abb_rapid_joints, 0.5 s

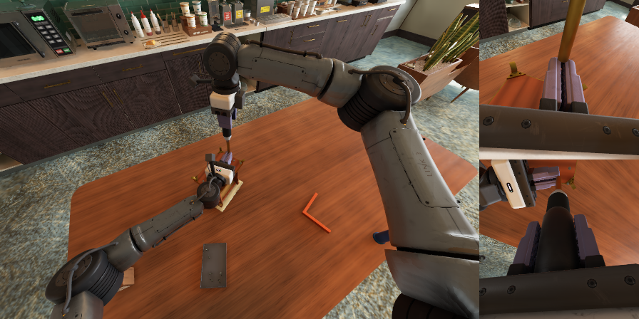R joints 105 33 -92 84 102 -96 5, 586 -177 438, 1 1 -100, 73 -69 0, 34. L joints 63 10 -89 88 -31 -32 -84, 583 -165 259, 69 -72 -4, -72 -69 0, 3. Torso joints 383. Base. Head -27 54. Camera 225 -33 763, 52 -27 -81, -45 -89 0
T_ROB_R: MoveAbsJ [104.9,32.9,-92.4,84.0,101.9,-96.4,4.8], vmax, fine, tool0;
T_ROB_R: g_MoveTo 34.4;
T_ROB_L: MoveAbsJ [62.7,10.3,-89.4,87.9,-31.1,-32.5,-83.6], vmax, fine, tool0;
T_ROB_L: g_MoveTo 2.6;
Set_torso [382.8];
Set_base [0.0,0.0,0.0];
Set_head [-27.0,53.9];

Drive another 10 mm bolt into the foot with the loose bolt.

T_ROB_R: MoveAbsJ [104.9,32.9,-92.4,84.0,101.9,-96.3,4.8], vmax, fine, tool0;
T_ROB_R: g_MoveTo 0.0;
T_ROB_L: MoveAbsJ [62.7,10.2,-89.4,87.7,-31.1,-32.3,-83.5], vmax, fine, tool0;
T_ROB_L: g_MoveTo 19.5;
Set_base [0.1,0.0,0.0];
Set_head [-27.1,53.9];
